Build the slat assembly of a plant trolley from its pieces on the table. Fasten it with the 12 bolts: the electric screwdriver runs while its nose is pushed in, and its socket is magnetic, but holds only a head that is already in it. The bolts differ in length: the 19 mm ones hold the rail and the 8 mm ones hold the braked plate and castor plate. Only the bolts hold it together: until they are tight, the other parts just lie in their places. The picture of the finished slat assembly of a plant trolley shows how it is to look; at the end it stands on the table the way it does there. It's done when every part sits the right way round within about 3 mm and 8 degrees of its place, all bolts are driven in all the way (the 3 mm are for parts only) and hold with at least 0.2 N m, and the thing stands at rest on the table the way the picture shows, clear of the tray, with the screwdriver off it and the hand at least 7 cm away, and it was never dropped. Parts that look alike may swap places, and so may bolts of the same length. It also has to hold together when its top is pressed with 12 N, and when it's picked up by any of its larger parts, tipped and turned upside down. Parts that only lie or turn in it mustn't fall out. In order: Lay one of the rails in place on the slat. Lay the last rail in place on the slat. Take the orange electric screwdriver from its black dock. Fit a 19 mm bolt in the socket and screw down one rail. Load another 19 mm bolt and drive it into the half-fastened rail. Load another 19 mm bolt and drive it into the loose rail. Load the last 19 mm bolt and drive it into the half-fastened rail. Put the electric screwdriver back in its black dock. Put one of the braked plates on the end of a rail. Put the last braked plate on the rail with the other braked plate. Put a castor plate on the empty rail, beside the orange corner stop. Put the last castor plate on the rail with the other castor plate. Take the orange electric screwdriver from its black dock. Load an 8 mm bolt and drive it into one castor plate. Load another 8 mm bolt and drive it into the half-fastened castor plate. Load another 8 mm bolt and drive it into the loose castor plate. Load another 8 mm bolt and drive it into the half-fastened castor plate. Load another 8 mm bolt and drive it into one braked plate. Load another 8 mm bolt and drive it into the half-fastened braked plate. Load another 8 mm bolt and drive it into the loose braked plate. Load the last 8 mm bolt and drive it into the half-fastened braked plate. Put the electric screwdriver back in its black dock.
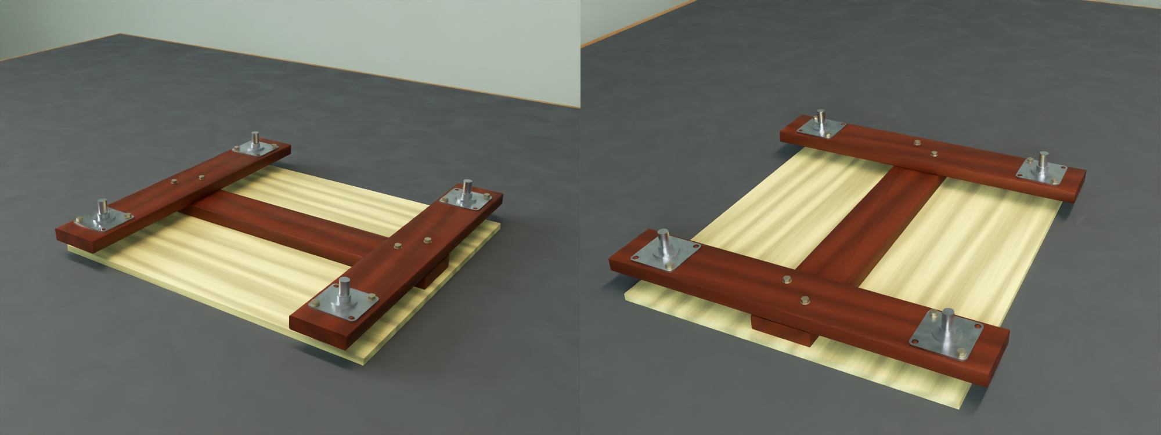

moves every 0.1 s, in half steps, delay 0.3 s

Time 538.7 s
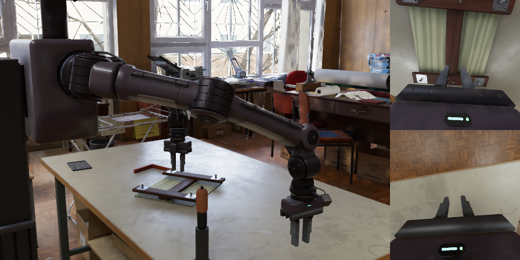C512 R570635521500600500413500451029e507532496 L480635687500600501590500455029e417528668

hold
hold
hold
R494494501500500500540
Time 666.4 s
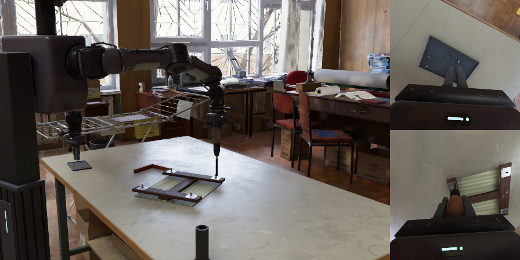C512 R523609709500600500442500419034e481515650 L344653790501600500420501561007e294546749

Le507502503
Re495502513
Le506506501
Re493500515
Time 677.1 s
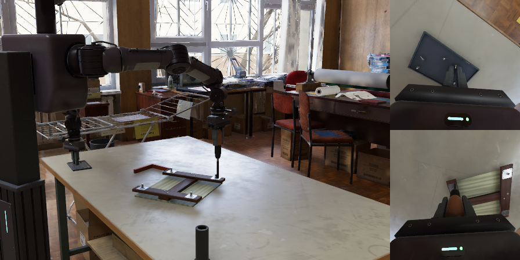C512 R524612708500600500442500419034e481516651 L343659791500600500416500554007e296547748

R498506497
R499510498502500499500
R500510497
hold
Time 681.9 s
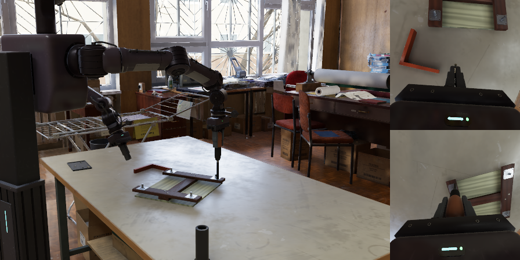C512 R524614708500600500442500419034e480518652 L421638743542586471447498415002e331531758

hold
hold
hold
hold
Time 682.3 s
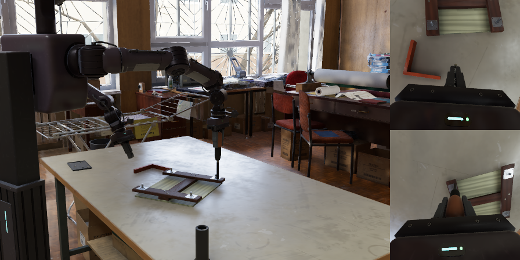C512 R524614708500600500442500419034e480518652 L423636741542586471443500418002e333530758

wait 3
R499506498
R499502498502498499500
R499500498
R498496497500496497500
R498492497500494497500
R499490496
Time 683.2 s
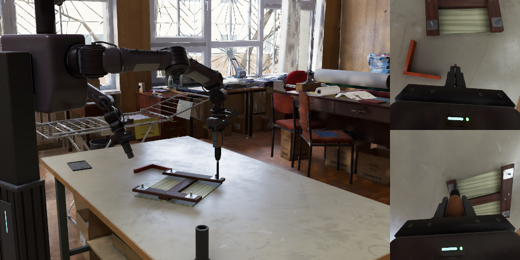C512 R524614708500600500442500419034e480518652 L423636741542586471443500418002e333530758

R499486496
R498482497
R498484497
hold
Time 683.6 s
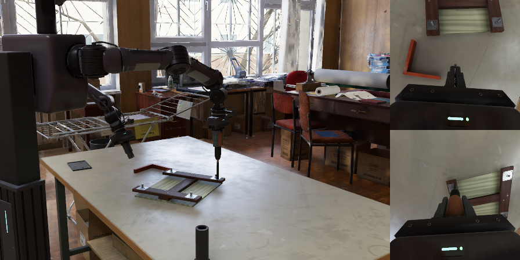C512 R524613708500600500445500417034e481517651 L424636742542586471443500418002e333530758

hold
R494496499
hold
hold
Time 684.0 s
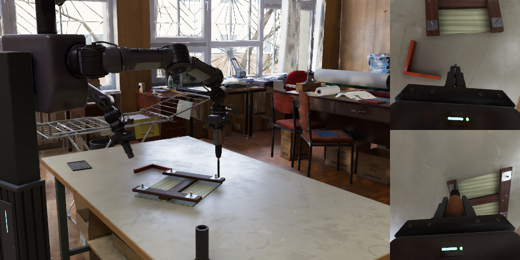C512 R524611707501600500445501417034e481515650 L424636741542586471443500418002e333529758

hold
hold
L497498500
hold
hold
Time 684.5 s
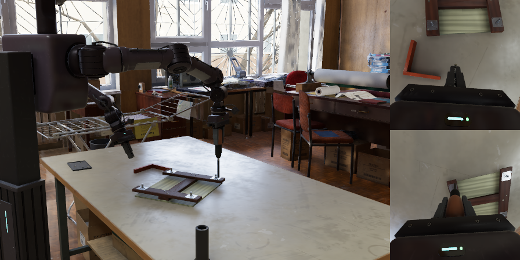C512 R524611708501600500445501417034e481515650 L424636741542586471443500418002e333529758

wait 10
R496488498
R494480499501500502500
R487470499
R476466500503500505500
R456470504507500510500
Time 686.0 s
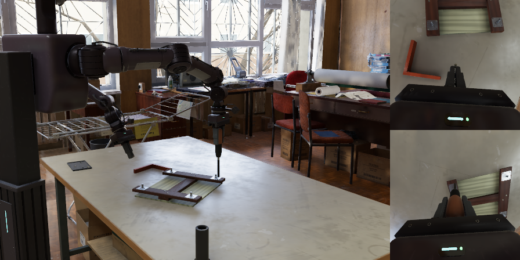C512 R524610708500600500445501417034e481515650 L424636742542586471443500418002e333529758

R438478510510500515500
R418488512511502519500
R404496517513502522500e511506467
R400500517517500524500 Le509496499
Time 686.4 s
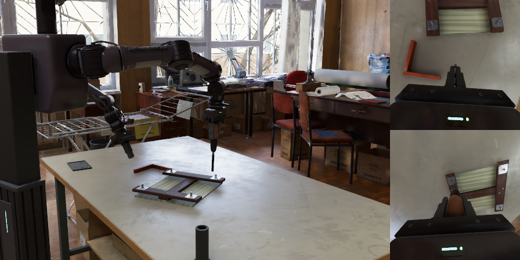C512 R519604709496600504445501417034e483512646 L424636742542586471443500418002e333529758

R401498519517500524500
R401496519517500524500
R398500519516500526500
R398498519516500526500
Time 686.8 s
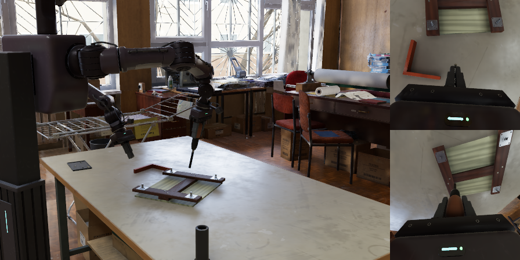C512 R497604713478596516444501417034e486513636 L424636742542586471443500418002e333529758

R398496519516502526500
R399496520516502526500
R402498518517500524500
R414498514516500523500
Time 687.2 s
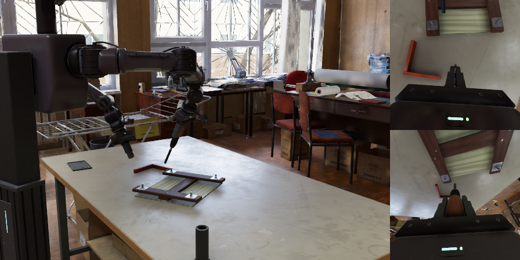C512 R475604718461588527443500418034e487518628 L424636742542586471443500418002e334529758

R428498512513500518500
R450498509509500513500
R469498505506500508500
R487496502
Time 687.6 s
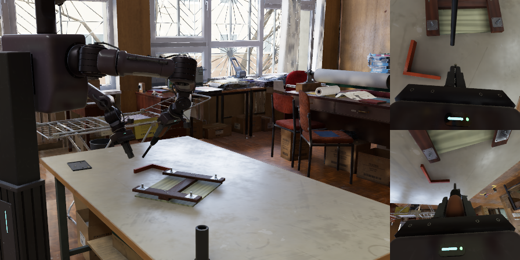C512 R456604721447576537443500418034e487524623 L424636742542586471443500418002e334529758

R494496499501500502500e500496510
hold
hold
hold
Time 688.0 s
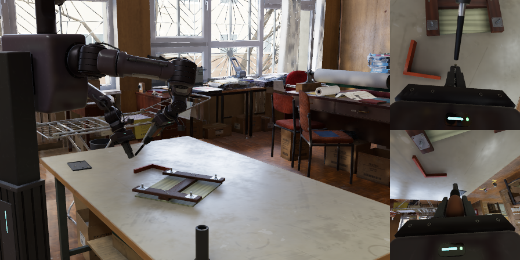C512 R450604723443572540443500418034e487527622 L424636742542586471443500418002e334529758

hold
hold
hold
hold
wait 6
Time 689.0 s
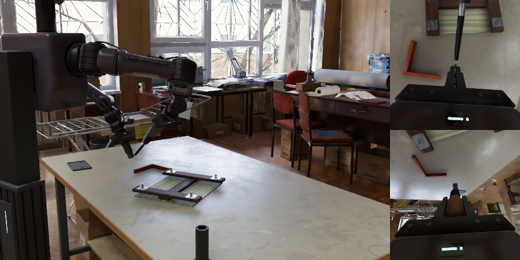C512 R450604723443572540443500418034e487526623 L424636742542586471443500418002e334528758

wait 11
L502496496
L509492491
L510492490
L504492492
L501494494
L502498496
L502498499
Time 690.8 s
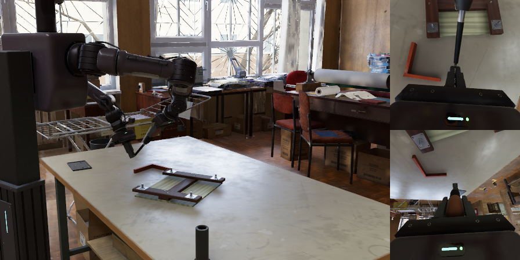C512 R450604723443572540443500418034e487526623 L425635741542586471443500418002e335528757

L498496501
L497494502
L494494499
hold
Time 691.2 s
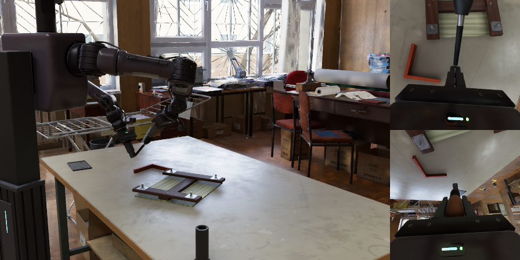C512 R451604723443572540443500418034e487526623 L426634740542586471443500418002e336528757

L497496495
hold
L499498496
R497500500508492494500
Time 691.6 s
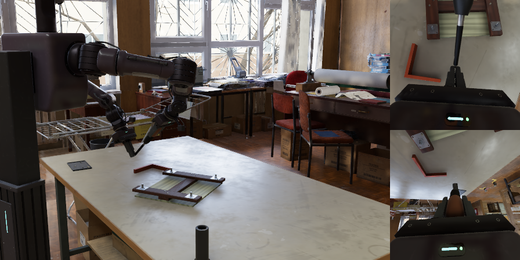C512 R450604723442571540443500418034e487526623 L426634740542586471443500418002e335528757

R496498501516480488500 L500498497
R496498501521474485500 L502498499
R496498501524474485500 L501496502
R496498501524474485500
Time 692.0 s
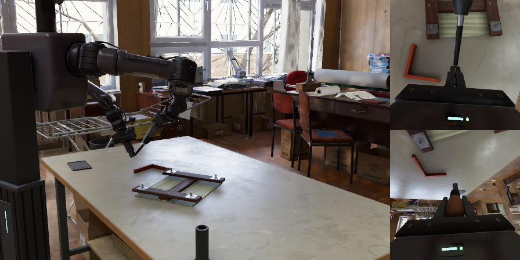C512 R450604722442571540445502416034e487526623 L426634740542586471443500418002e335528757

R496496501523472484500 L499494496
R494498499521472485500 L500492493
R494500499522472487500
R494500499524474485500
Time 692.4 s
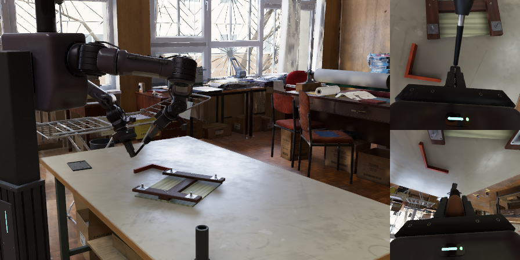C512 R451604723443571540464522409034e487525623 L426634740542586471443500418002e336528757

R494498499523474484500 L503494498
R496498501523472484500
R494498502524472485500
R493498500524472485500
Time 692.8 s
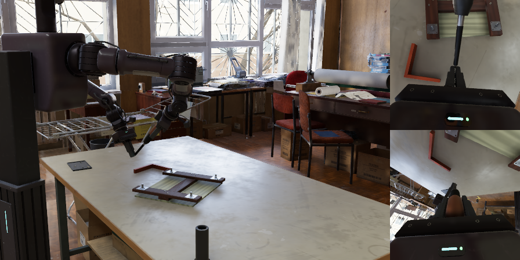C512 R450604723442571540487540409034e487524623 L426634740542586471443500418002e336527757

R494498499524472485500
R494498499522472487500
R494498499522472487500e500488514
R494498499523472484500
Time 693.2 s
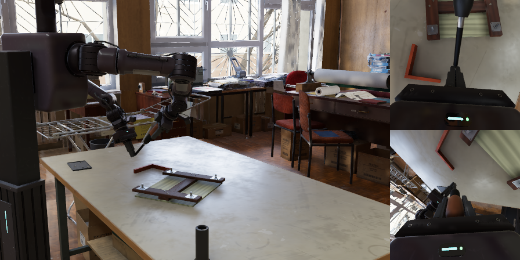C512 R450603723443572540512556418034e487523624 L426634740542586471443500418001e336527757

R494498499523472484500
R494498499522474487500
R494498499522474487500
R496498501510488493500
